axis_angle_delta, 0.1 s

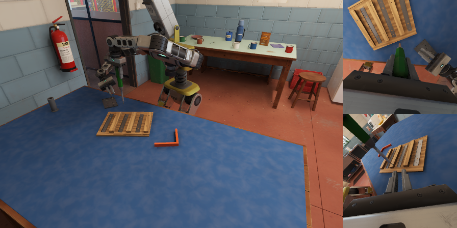R 419 -199 115, 20 91 -36, 88 -33 -34, 12. L 407 -81 271, 1 0 -100, 17 -99 0, 28. Base. Camera 977 959 734, -59 -60 -55, -71 70 -1

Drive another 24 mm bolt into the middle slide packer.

right position: 0.1 -1.9 -0.2; rotation: -0.46 0.57 -0.68 16.9
left position: 0.1 4.4 -0.8; rotation: 0.78 0.61 0.13 0.2; gripper: 0.0
